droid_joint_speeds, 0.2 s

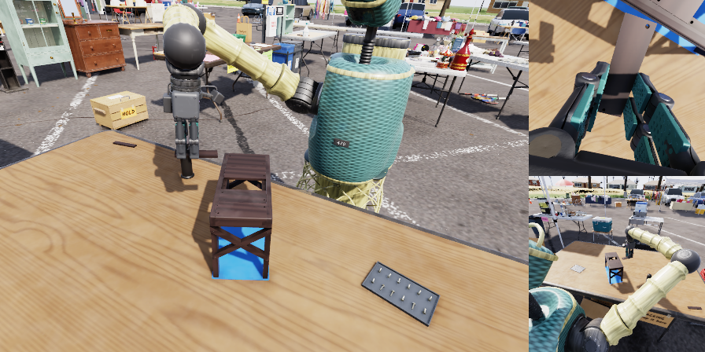R joints 134 43 56 96 -63 -88 95, 754 -275 243, 2 -6 -100, 80 60 -2, 28. Torso joints 431. Base. Camera 1244 162 564, -77 -36 -53, -45 89 5

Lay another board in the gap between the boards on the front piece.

[-0.03, -0.37, 0.04, -0.03, 0.15, 0.15, 0.64, 0.99, -0.001, 0.000, 0.000, 0.00]
